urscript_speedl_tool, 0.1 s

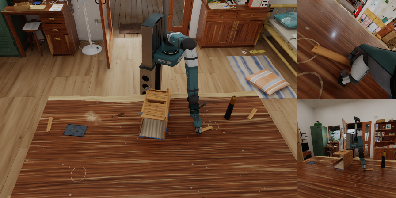R 360 1279 1035, 12 99 7, 8 6 -100, 28, tips 16 17 106, 16 77 107, 6 44 74. Base. Camera 1282, 1 69 73, 100 -1 0

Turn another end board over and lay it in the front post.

speedl(in_tool([0.104, 0.009, 0.017, -0.10, 0.03, -0.20]), a=5)
rq_move(180)
set_thumb([0.000, 0.000, 0.000])
set_index([0.000, 0.000, 0.000])
set_middle([0.000, 0.000, 0.000])
set_base([0.000, 0.000, 0.00])
